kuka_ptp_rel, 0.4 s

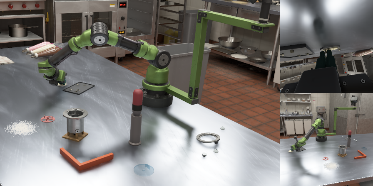R joints 8 63 -36 79 -43 76 -80, 305 -370 28, -62 -53 -58, 65 -76 0, 6. Camera 1037 1230 657, -57 -74 -36, -81 59 6

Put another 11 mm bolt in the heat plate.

PTP_REL {A1 -2.25, A2 4.69, A3 -2.07, A4 -2.87, A5 -3.27, A6 4.99, A7 0.12}
GRIP(0.2)
